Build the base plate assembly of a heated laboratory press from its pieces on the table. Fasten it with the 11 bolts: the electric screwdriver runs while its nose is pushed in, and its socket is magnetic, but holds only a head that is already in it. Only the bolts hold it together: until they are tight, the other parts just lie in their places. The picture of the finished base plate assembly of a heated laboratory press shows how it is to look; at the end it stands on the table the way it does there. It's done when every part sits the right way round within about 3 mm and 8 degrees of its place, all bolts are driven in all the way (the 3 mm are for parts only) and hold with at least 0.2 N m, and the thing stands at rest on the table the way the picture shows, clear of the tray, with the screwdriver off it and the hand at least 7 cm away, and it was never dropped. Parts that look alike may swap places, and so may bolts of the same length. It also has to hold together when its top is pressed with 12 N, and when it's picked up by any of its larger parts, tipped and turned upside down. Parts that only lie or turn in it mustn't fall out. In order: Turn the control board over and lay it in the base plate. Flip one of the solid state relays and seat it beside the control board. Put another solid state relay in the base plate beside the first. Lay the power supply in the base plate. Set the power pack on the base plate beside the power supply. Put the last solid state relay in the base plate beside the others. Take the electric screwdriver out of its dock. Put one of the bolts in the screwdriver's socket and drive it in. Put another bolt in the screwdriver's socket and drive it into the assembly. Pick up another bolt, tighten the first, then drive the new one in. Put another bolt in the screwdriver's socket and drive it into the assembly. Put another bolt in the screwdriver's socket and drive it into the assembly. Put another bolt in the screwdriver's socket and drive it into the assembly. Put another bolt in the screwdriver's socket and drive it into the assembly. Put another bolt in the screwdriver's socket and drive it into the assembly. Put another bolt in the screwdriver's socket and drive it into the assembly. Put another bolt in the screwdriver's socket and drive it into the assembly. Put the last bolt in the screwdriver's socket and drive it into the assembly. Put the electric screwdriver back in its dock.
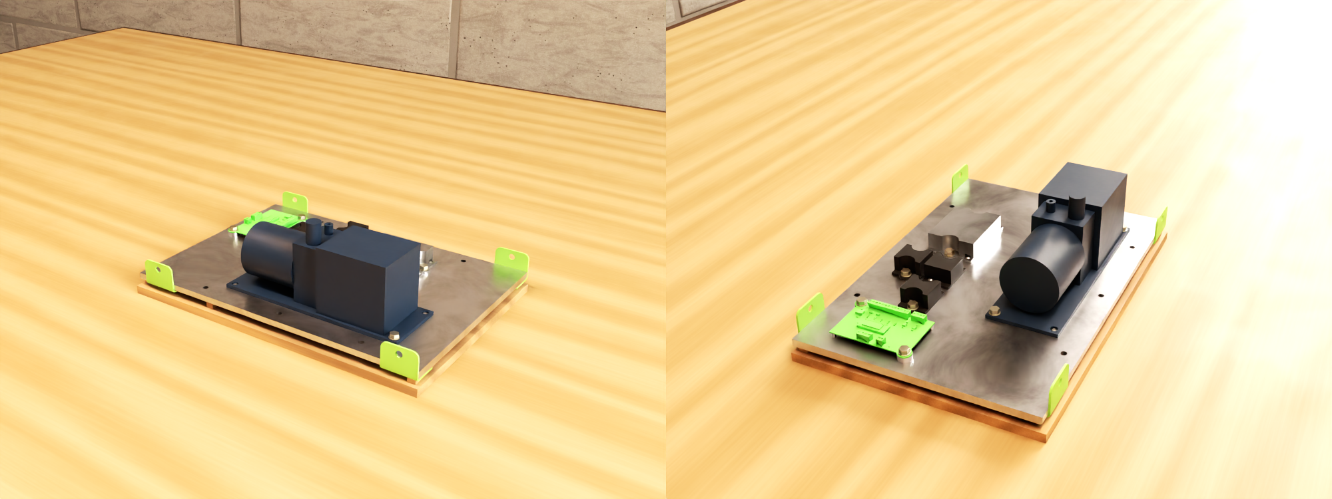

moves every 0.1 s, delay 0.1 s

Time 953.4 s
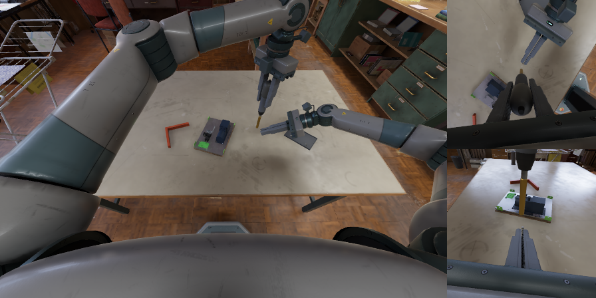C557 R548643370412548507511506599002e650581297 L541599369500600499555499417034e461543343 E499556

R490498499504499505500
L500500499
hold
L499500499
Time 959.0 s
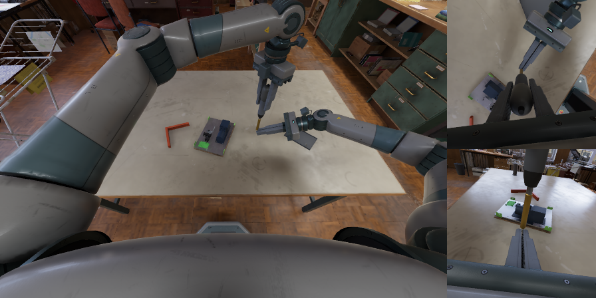C557 R543642369409540508509500600002e649586297 L542603369502600499557499418034e460545343 E499556

L497498500
hold
L498498498
L499499497501502500500
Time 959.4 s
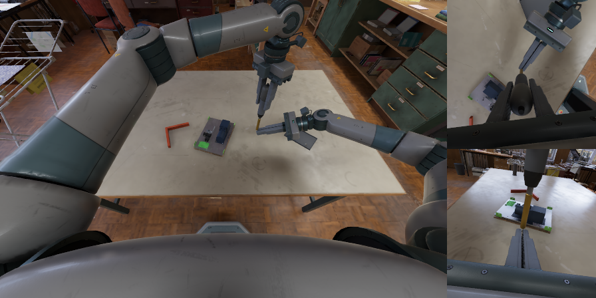C557 R543642370409540508509500600002e649586297 L541602370502600499557498418034e460545343 E499556

L500499497501504500500
L499499498500506500500
L499499499500507500500
hold
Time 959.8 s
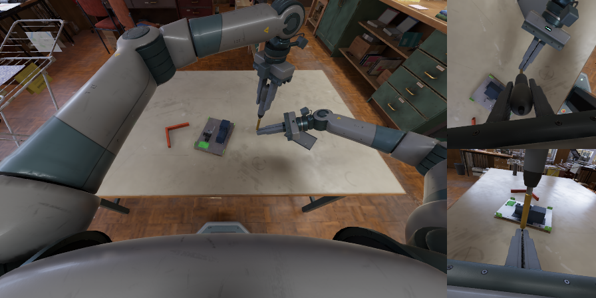C557 R543642370409540508509500600002e649586297 L542603369502600500554499416034e460545343 E499556

R499498499
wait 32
R499499499500500500508
hold
hold
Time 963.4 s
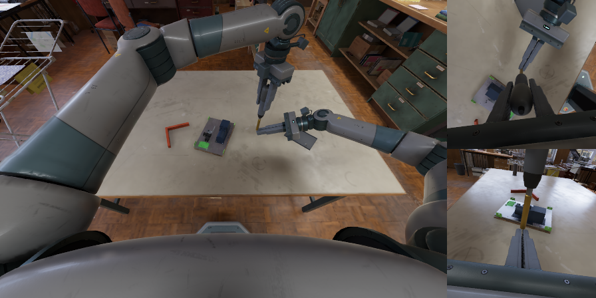C557 R543642370409540508509500600002e649586297 L542603369502600499550499413034e460545343 E499556

hold
hold
hold
hold
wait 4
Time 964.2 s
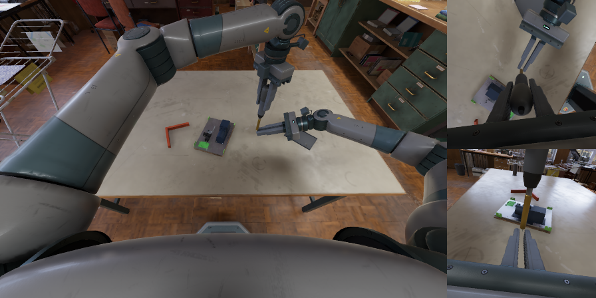C557 R543642370409540508509500600010e649586297 L542603369502600499550499413034e460545343 E499556

hold
hold
hold
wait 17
R501499499501500499500
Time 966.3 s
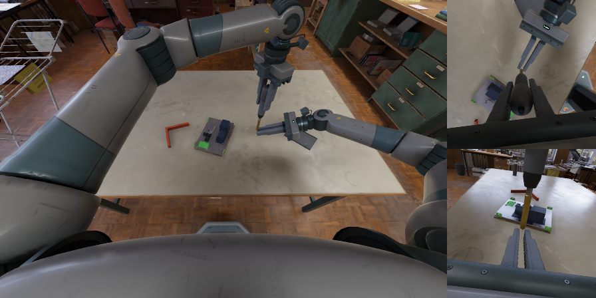C557 R543642370409540508509500600010e649586297 L542603369502600499550499413034e460545343 E499556

R507500498
R514501498503499497500
R519502499506497494500
R521503501510496490500 L498496499
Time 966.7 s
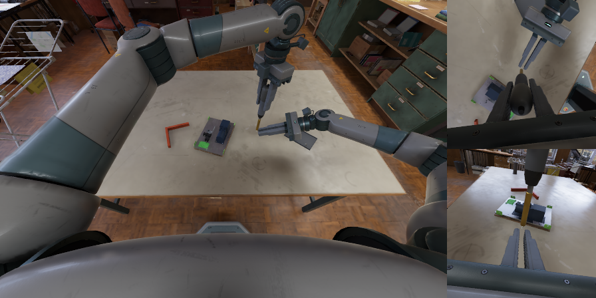C557 R546643369409542509509498600010e650586296 L542603369502600499550499413034e460545343 E499556

R521503503513494486500 L495490499
R520503504515493484500e504480504 L487485501
R519503505515492483500 L472486504
R519502505515491482500 L457491508
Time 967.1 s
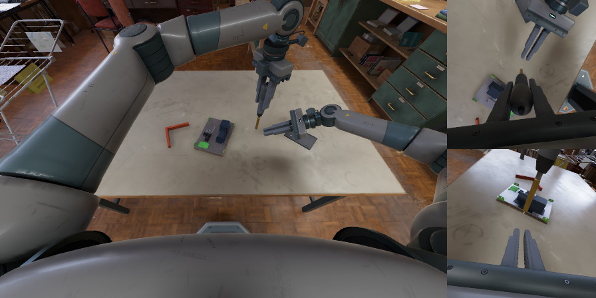C557 R553644371416553510500482598010e652581295 L539600370502600500550499413034e459544343 E499556

R518502505514491482500 L445496510
R518502505514490482500 L439497512499500501500
R519502506513490482500 L438498513
R520502506513489482500 L438498514
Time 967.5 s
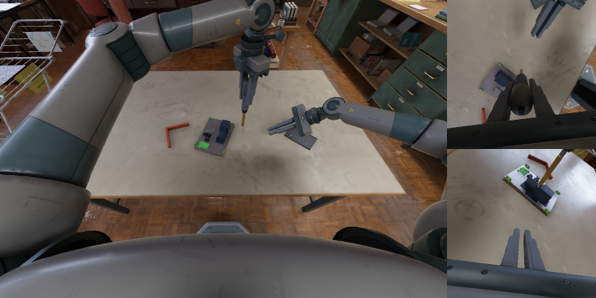C557 R559645373426566511487469594010e653575296 L525599373502600500550499413034e444544344 E499556

R521501506512488482500 L438499514
R521501505512488482500 L436500513
R520501504511488482500 L435499513
R520501503510487482500 L438501513500500501500
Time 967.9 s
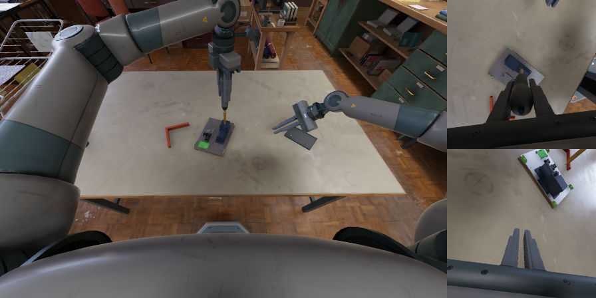C557 R567646375440579514465459584010e653570298 L501600378501600499550499413034e426545343 E499556

R520500503510487482500 L448507512
R520500504509486482500 L461517509
R521500504509486482500 L477527505
R520500505508485482504 L489533502
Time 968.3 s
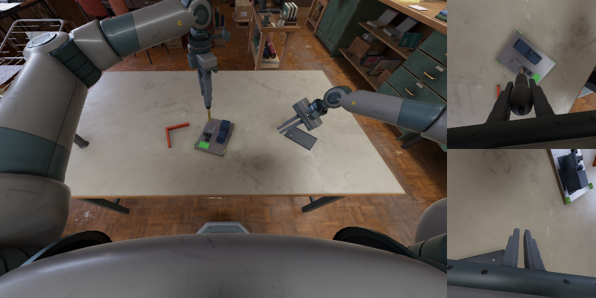C557 R575647377455588515444459572010e654566299 L485603382500600499550499413034e413547340 E499556

R520500505507485482500 L496536500
R520500505506485482500 L498535499
R521500505506485481497e493490512 L499528499
R522500505505485481500 L500520498
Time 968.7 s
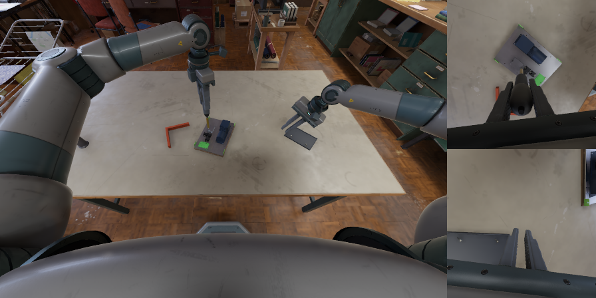C557 R581647379471594517425467557013e652564302 L483616383500600499550499413034e410554339 E499556

R521501504504485481500 L500510498
R521504504504485482500 L500504498
R520507504503485482500
R519512504502485482500 L499499498
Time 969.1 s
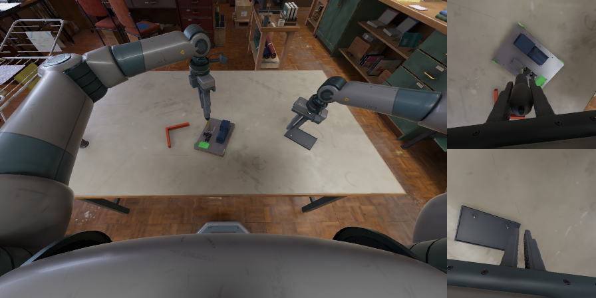C557 R589649381488598519411482541011e650561305 L483620382500600499550499413034e410557339 E499556

R516519504501487484500 L499499498
R513524503501490487500
R509525501501494491500 L499499499
R504520500 L499499499
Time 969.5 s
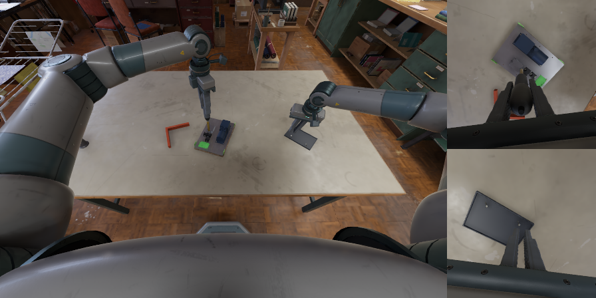C557 R594655383503598519404497527011e647562308 L483621382500600499550499413034e410557339 E499556

hold
R500504499
hold
R499499499
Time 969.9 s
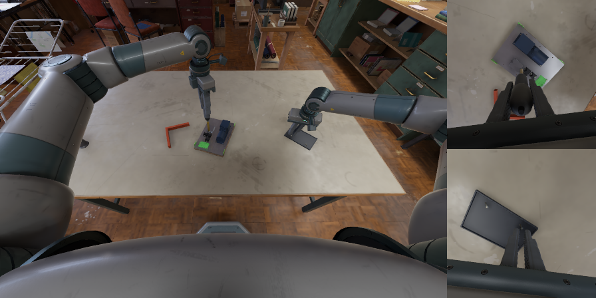C557 R595660383505598520403500525011e646564310 L483621382500600499550499413034e410558339 E499556

hold
hold
hold
hold
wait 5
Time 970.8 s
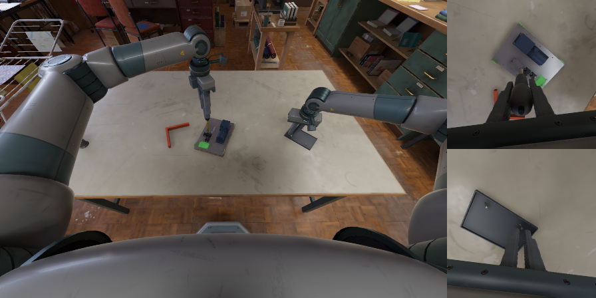C557 R595660383505598520403500526011e646564310 L483621382500600499550499413034e410558339 E499556

hold
hold
hold
hold
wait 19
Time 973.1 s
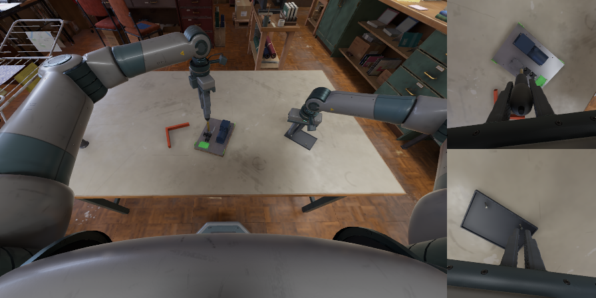C557 R595660383505598520403500526011e646564310 L483621382500600499550499413034e410558339 E499556

hold
hold
hold
hold
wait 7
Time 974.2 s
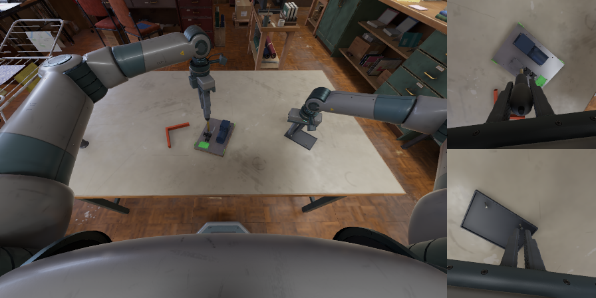C557 R595660383505598520403500526011e646564310 L483621382500600499550499413034e410558339 E499556

hold
hold
hold
hold
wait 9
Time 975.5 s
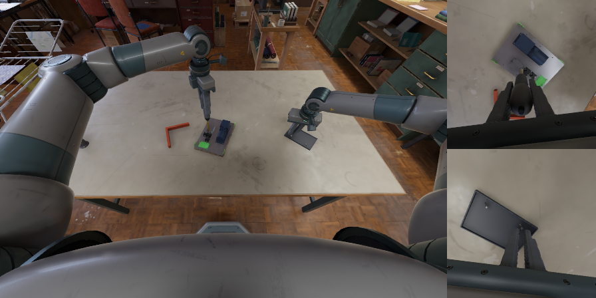C557 R595660383505598520403500526011e646564310 L483621382500600499550499413034e410558339 E499556

hold
hold
hold
hold
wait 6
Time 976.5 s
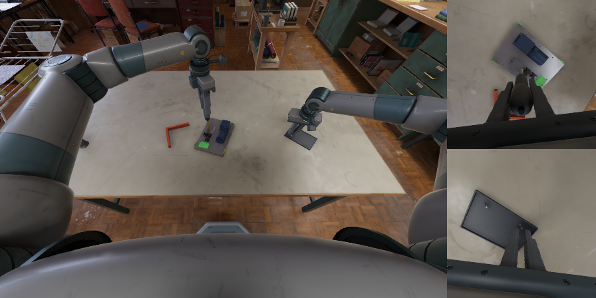C557 R595660383505598520403500526011e646564310 L483621382500600499550499413034e410558339 E499556

hold
hold
hold
hold
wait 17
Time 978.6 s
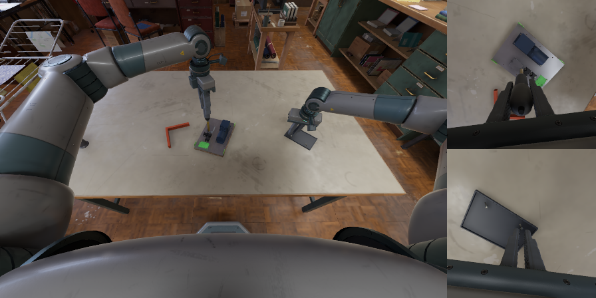C557 R595660383505598520403500526011e646564310 L483621382500600499550499413034e410558339 E499556

hold
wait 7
R500499498500499500500
R500500497 L500499499
R500501496
